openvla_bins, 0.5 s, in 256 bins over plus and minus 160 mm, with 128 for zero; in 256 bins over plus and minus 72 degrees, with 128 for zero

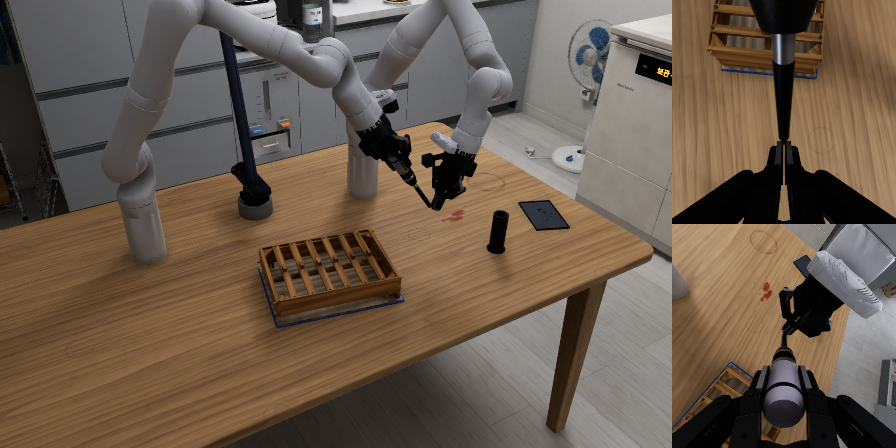R 144 -146 1431, 52 58 63, 75 4 -66, 31. L 258 -59 1543, -33 86 40, -37 -51 78, 1. Camera 955, -1 -84 -55

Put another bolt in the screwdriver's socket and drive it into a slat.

128 128 128 148 149 151 64 128 128 128 128 128 128 0
